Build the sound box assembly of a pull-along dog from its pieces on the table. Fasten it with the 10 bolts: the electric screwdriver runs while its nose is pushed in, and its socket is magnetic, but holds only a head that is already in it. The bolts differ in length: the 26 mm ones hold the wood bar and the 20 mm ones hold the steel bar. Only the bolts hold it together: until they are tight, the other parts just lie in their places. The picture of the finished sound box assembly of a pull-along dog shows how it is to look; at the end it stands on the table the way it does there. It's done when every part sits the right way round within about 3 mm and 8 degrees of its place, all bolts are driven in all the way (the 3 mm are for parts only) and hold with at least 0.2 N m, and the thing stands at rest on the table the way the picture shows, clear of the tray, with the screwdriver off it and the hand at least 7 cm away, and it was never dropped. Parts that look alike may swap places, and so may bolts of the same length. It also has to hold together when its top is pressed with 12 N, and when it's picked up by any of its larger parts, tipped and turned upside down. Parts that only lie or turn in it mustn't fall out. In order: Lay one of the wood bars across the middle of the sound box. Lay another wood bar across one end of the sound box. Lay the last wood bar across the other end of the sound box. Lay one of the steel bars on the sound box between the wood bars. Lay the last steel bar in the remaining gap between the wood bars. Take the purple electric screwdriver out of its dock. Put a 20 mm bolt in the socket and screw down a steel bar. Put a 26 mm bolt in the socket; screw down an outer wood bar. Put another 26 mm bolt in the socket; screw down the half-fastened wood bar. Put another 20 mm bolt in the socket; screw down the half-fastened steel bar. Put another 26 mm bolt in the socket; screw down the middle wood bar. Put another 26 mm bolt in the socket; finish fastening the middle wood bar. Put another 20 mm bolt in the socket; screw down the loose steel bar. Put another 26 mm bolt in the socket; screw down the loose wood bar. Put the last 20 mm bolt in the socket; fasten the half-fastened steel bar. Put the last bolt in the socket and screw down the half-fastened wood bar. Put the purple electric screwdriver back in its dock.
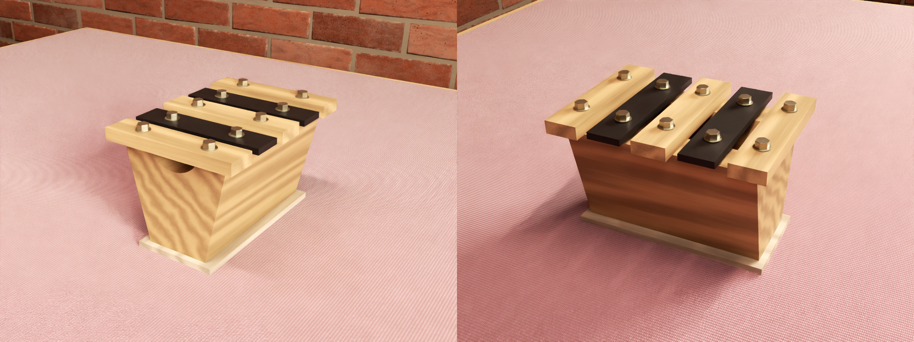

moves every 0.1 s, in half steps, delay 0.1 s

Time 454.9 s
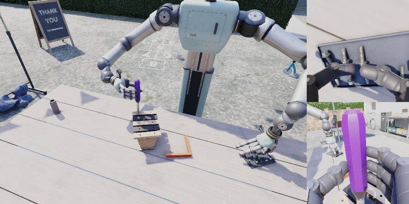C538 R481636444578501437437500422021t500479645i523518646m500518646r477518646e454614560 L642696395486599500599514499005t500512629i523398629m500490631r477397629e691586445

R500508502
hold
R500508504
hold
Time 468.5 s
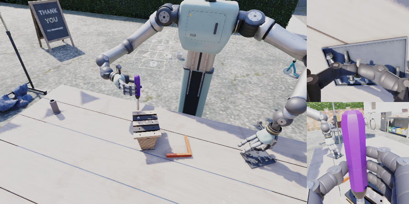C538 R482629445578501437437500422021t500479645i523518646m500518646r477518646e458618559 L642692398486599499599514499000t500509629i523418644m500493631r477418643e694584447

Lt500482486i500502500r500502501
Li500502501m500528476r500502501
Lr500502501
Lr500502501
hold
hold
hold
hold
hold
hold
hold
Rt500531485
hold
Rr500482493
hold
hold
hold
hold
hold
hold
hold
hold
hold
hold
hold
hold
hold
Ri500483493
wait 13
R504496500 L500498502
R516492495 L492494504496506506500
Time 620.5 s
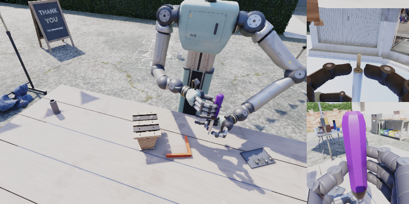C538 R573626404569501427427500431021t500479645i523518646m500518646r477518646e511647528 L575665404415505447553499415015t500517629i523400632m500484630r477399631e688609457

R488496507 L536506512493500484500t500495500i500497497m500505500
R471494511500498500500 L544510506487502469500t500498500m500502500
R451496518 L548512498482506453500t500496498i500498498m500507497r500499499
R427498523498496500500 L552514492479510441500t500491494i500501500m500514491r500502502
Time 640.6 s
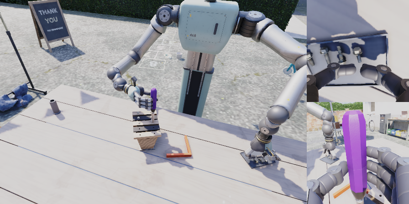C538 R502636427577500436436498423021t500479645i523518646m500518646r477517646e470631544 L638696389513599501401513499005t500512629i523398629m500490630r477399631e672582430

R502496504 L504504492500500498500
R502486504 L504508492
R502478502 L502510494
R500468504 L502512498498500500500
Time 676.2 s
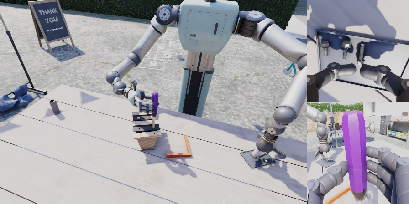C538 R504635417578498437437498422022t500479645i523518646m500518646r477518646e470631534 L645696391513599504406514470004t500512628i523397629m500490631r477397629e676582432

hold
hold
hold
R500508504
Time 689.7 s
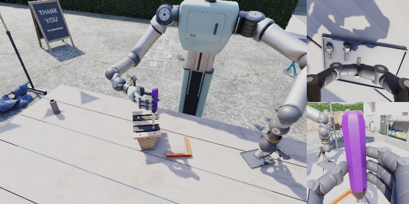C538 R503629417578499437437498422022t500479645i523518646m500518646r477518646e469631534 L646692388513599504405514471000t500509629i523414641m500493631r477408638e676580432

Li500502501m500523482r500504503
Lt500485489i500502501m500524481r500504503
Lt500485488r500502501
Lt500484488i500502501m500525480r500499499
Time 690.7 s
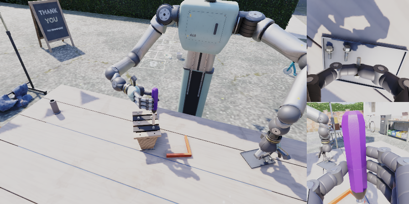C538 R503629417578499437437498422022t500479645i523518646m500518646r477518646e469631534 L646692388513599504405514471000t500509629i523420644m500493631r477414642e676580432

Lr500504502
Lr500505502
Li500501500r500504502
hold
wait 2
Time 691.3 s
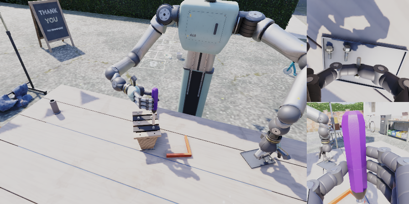C538 R503629417578499437437498422022t500479645i523518646m500518646r477518646e469631534 L646692388513599504405514471000t500509629i523422645m500493631r477422645e676580432

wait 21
Ri500483494
hold
hold
hold
hold
hold
hold
R506496502 L496494504498498504500
R516494501500498500500 L486486505498490510500
R530490499500496500500 L473478511495482520500
R546486494500496500500 L459468514493474530500e545484526
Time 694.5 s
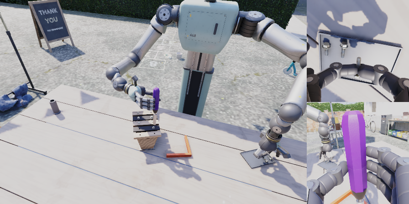C538 R506629417578499438438498422022t500479645i523518646m500518646r477518646e470631534 L643691388508600504406509466000t500509629i523422645m500493631r477422645e678579432

R560484491500494500500 L447458516492466538500
R570482493500492500500 L439454517494462544500
R574482493500494500500 L437458521496460546500
R572484491498494500500 L435464521498460546500
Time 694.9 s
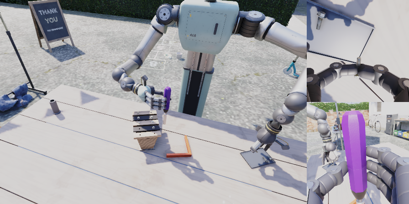C538 R519626415581499442442499419022t500479645i523518646m500518646r477518646e474633530 L631682391479598497420481443000t500509629i523422645m500493631r477422645e690576440

R573488489500492498500 L435470521502462548500
R571486487500492498500 L437474517506464548500
R573484487500492500500 L437480513508464550500
R575484487500492500500 L437486515510466550500
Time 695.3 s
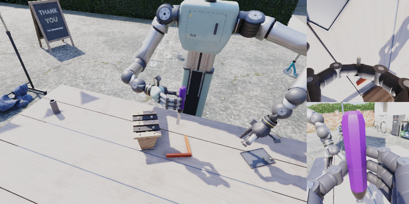C538 R536623412585499447447499415022t500479645i523518646m500518646r477518646e480635525 L616676395449585489450460423000t500509629i523422645m500493631r477422645e699577450

R577484487500492500500 L437490517514470551500
R577484487500492500500 L437490513516472553500
R573486487500494500500 L433490513518474553500
R571484487500494500500 L431490517520476553500
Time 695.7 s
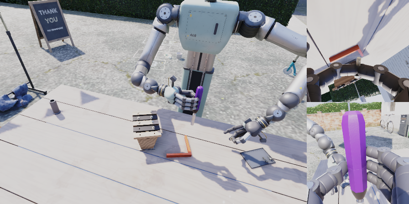C538 R553620408588499452452499412022t500479645i523518646m500518646r477518646e486636517 L602673397424562482486457411000t500509629i523422645m500493631r477422645e701581454

R567486489500494500500 L431488519520478553500
R562490493500494500500 L431486521524482553500e474556497
R552498496500494500500 L435482519524486553500
R536502498 L437480517524488553500
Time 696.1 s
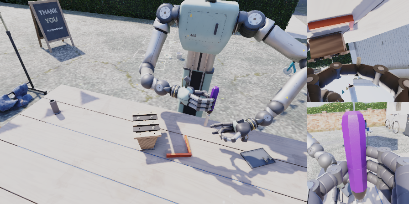C538 R568619405590499456456499410022t500479645i523518646m500518646r477518646e493636509 L587670401408532478513474404000t500509629i523422645m500493631r477422645e698592455

R520502499 L441482515524490547500
R510504502500498500500 L449482514518494539500
R504502504 L464486510513496529500
R500500504 L480492509507498518500
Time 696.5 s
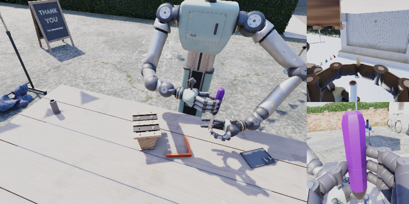C538 R572620405591499458458499409022t500479645i523518646m500518646r477518646e496636507 L575666403403505476524496403000t500509629i523422645m500493631r477422645e690605456

R500500504 L490496506504500510500
hold
L498498504
hold
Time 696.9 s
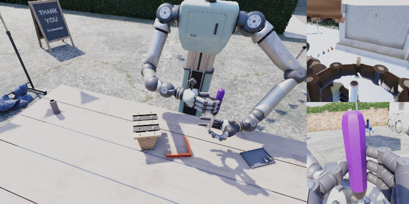C538 R572621405591499458458499409022t500479645i523518646m500518646r477518646e496637507 L574665404403500475525500403000t500509629i523422645m500493631r477422645e688610457

hold
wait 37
R498500502498496500500
R498506500498492500500
R498508498500492500500
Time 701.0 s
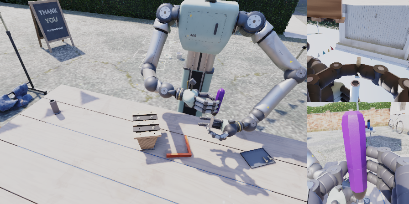C538 R572621405591499459459499409022t500479645i523518646m500518646r477518646e496636507 L574665404403500475525500403000t500509629i523422645m500493631r477422645e688610457

R498508498500492500500
R500508500500490500500
R500508502500490500500
R498504504
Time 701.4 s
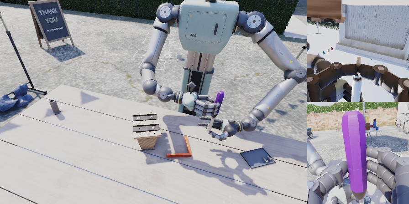C538 R572624404594499466466499406022t500479645i523518646m500518646r477518646e494633502 L574665404403500475525500403000t500509629i523422645m500493631r477422645e688610457

R498502504500498500500
R500500504
hold
R500500504
hold
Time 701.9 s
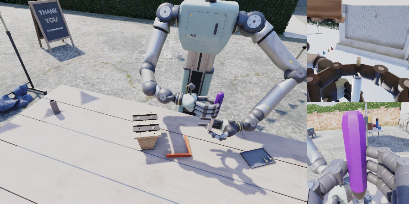C538 R572624404595499467467499405022t500479645i523518646m500518646r477518646e494632501 L574665404403500475525500403000t500509629i523422645m500493631r477422645e688610457

R498500506
hold
R496498502500494500500
R496498498500488500500
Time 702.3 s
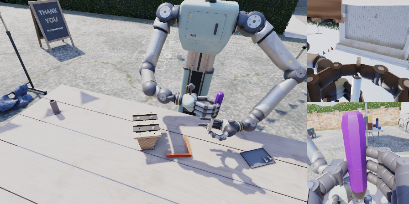C538 R572625404595499468468499405022t500479645i523518646m500518646r477518646e494632501 L574665404403500475525500403000t500509629i523422645m500493631r477422645e688610457

R498498498500496500500
R502496502500508500500
R502496506498516500500
R500496508498516500500
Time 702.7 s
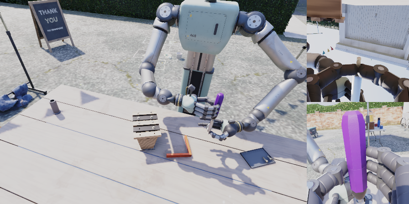C538 R572626404595500468468499405022t500479645i523518646m500518646r477518646e494631499 L573665403403500475525500403000t500509629i523422645m500493631r477422645e688610457

R498498506500504500500
R498502502500492498500
hold
R498502502500496500500
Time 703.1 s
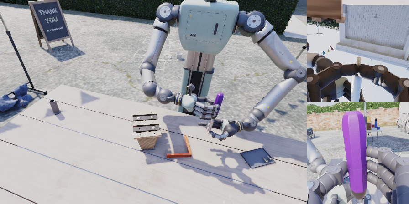C538 R572626404594499467467499406022t500479645i523518646m500518646r477518646e494633502 L574665404403500475525500403000t500509629i523422645m500493631r477422645e688610457

hold
hold
hold
hold
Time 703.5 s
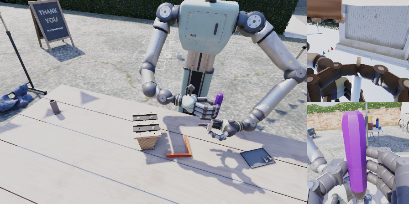C538 R572626404595499468468499405022t500479645i523518646m500518646r477518646e494632501 L574665404403500475525500403000t500509629i523422645m500493631r477422645e688610457

Re508500496
hold
hold
Lm500527478
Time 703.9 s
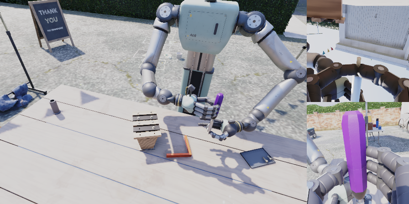C538 R572626404595499468468499405022t500479645i523518646m500518646r477518646e495633501 L574665404403500475525500403000t500509629i523422645m500493631r477422645e688610457

hold
hold
Lt500482485
hold
hold
Lm500527477
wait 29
Rr500482492
hold
hold
hold
hold
Rr500482493
hold
hold
hold
hold
Lt500485488m500524482
Lt500493495m500511493
Lt500501500m500501500
Lm500499500
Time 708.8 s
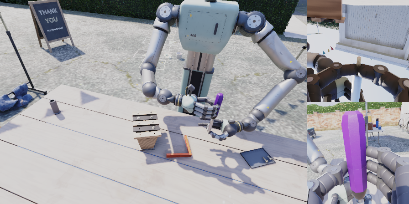C538 R572626404595499468468499405022t500479645i523518646m500518646r477518646e495633501 L574665404403499475525500403000t500509629i523422645m500493631r477422645e688610457

Lt500501500
Lt500501500m500499500
R500496502 Lt500503500m500497500
Lt500507500i500494497m500493500r500494497
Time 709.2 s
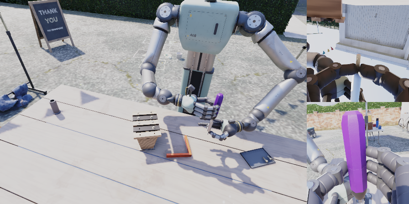C538 R572626404595499468468499405022t500479645i523518646m500518646r477518646e495633501 L574665404403499475525500403001t500510629i523422645m500492631r477422645e688610457

Lt500507500i500485492m500491499r500486492
Li500483490r500481489
Li500484490m500498500
Li500489492r500489492
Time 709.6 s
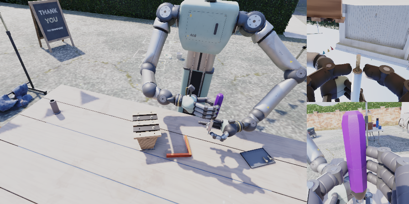C538 R572626404595499468468499405022t500479645i523518646m500518646r477518646e495633501 L574665404403500475525500403015t500516629i523408637m500483630r477407637e688610457

Li500493494r500493494
Li500496496
Ri500483493
Lr500497497
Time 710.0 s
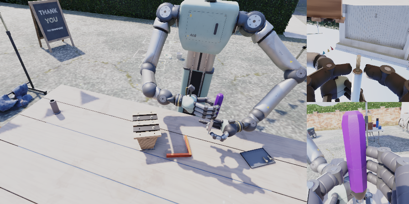C538 R572626404595499468468499405022t500479645i523518646m500518646r477518646e495633501 L574665404403500475525500403015t500517629i523399630m500484631r477400632e688610457

L502498504
L508498504
R498496504 L518498507498500498500t500499500m500501500r500497497
R490494504500502500500 L532500507494500492500t500496500m500505500
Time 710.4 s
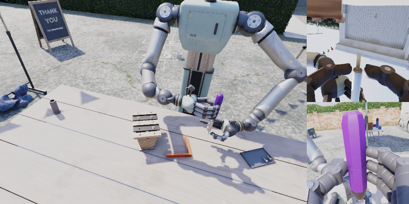C538 R572626404595499468468499405022t500479645i523518646m500518646r477518646e495633501 L575665404403500475525500403015t500517629i523398629m500484631r477400632e688609457

R480492505 L544504508491500486500t500495500
R460486504500504500500 L558508505479502473500t500499500m500502499
R442478505500508500500 L570514499470506459500t500495497i500502502m500509495r500499499
R422476505500510500500 L574518495464510448500t500490494i500504504m500516490r500502501
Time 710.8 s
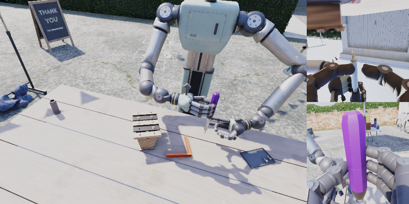C538 R566624404594499465465499406022t500479645i523518646m500518646r477518646e493633502 L586667405404512475523485404008t500514629i523398629m500488630r477401632e695602458

R406476504498510500500t500531484 L576522495458514444500t500489494i500506505m500516490r500505504
R396476505498512498500 L576522493459518440500t500501502i500498499m500494504r500497497
R396478507500512498500 L576520491461524438500t500503503r500495496
R394486507500512500500 L580518492463530438500m500494504r500493494
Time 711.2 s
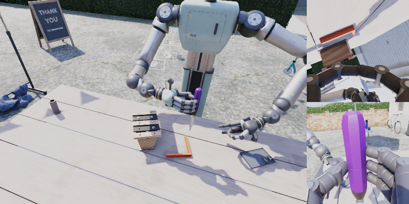C538 R545620405590499457457499410022t500479645i523518646m500518646r477518646e484632508 L603673403413545477498452412000t500510627i523400632m500494628r477406636e703587459

R394494507500512500500 L582520494465534440500r500495496
R396500505500512500500 L578522493469538441500
R400498504500512500500 L570520493473540441500r500496497
R400502502500512500500 L572520491477544443500r500496496
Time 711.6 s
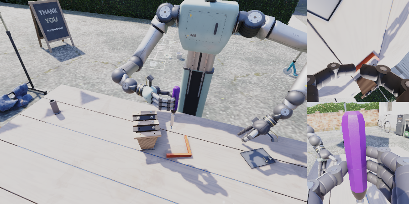C538 R523619405586499449449499414022t500479645i523518646m500518646r477517646e475629514 L621678401435574482453442433005t500512629i523398629m500490630r477401633e706577461

R398508499500512500500 L576524493481548443500
R400508502498512500500 L574528493486552445500r500496496e478498465
R400506502498512500500 L575528489490554444500r500496496
R412510502500510500500 L577528485494556446500r500496496
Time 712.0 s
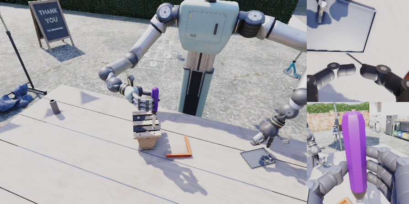C538 R500621405581499441441499419022t500479645i523518646m500518646r477518646e467624517 L639685399465593489413463466005t500512629i523398629m500490630r477401632e705575457

R432516503500508500500e474472501 L575528489500554450500
R456518502500506500500 L570530491502550454500
R478516501e486484501 L556530492504544460500
R492512502500502500500 L538530496505532470500r500496496
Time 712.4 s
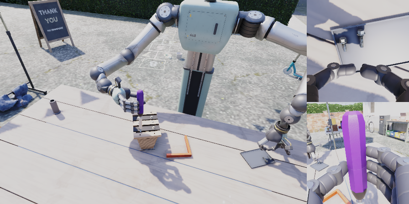C538 R487625404578499437437499422022t500479645i523518646m500518646r477518646e462619518 L655691397497600496400497504005t500512629i523398629m500490630r477401633e698577448

R498506504 L520522497503518482500
L510514500502508492500
L502508500r500496496
hold
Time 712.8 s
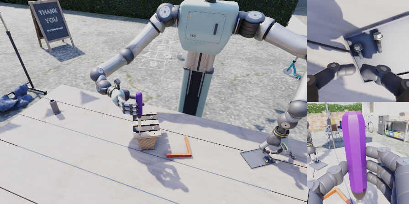C538 R486627405578499437437499423022t500479645i523518646m500518646r477518646e461619519 L660696396508600499402508517005t500512629i523398629m500490630r477402633e692579443

hold
Lr500496496
hold
hold
hold
Lr500494494
hold
Lr500496496
Lr500496496
hold
Lr500496496
hold
hold
hold
Lr500496496
hold
hold
hold
Lr500496496
hold
hold
hold
Lr500496496
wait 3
Lr500496496
hold
hold
